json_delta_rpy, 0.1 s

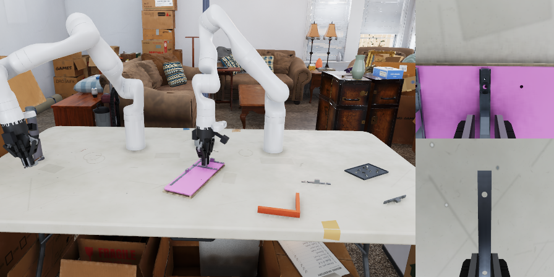R 505 -600 114, 0 18 -98, 6 98 18, 10. L 316 23 52, 0 -1 -100, 93 -37 0, 19. Camera 1581 91 585, -94 -4 -33, -5 100 0

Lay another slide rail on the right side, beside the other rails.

{"right": {"position": {"x": -2.7, "y": 19.8, "z": 4.5}, "rotation": {"roll": 2.5, "pitch": -1.1, "yaw": 2.7}, "grip": 0.00}, "left": {"position": {"x": 2.3, "y": 1.3, "z": 8.9}, "rotation": {"roll": -2.5, "pitch": -0.1, "yaw": 0.5}}}
